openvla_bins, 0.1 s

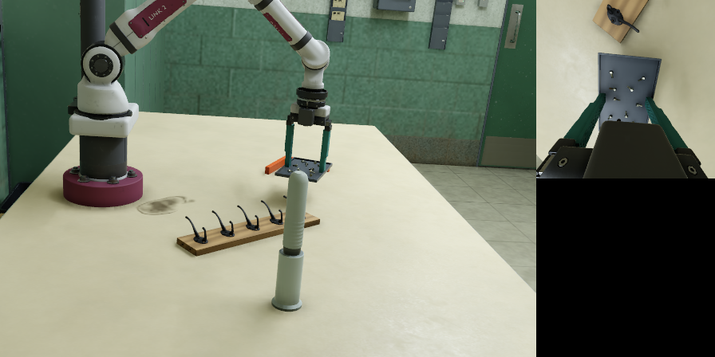R 84 -32 1452, -7 95 30, -95 -16 28, 69. Camera 1252, 8 -95 -31

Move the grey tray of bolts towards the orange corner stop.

122 131 138 128 122 126 251
